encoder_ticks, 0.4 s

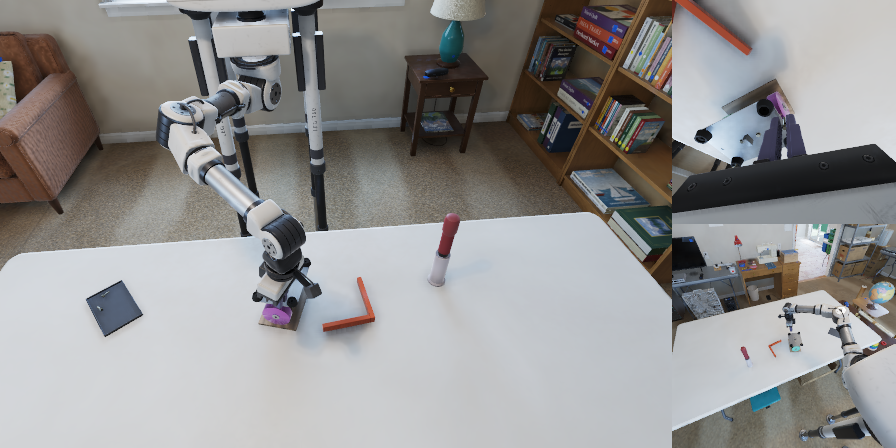R joints 29 103 -109 77 -74 85 -16, 821 41 129, -10 -13 -99, 86 -52 -2, 8. Torso joints 637. Base. Camera 1349 125 851, -72 6 -69, 9 100 -1
2382,3222,813,2922,1205,3016,1870,8,637,0,0,2048

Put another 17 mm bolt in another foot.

2287,3227,783,2866,1215,3105,1891,0,637,0,0,2048
